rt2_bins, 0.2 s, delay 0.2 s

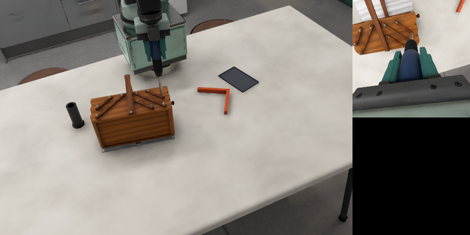R 398 -101 333, 0 0 -100, 22 98 0, 34. Camera 1240 -337 920, -67 22 -70, 39 92 -8

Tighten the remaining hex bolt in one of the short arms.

0 128 128 126 128 128 128 252
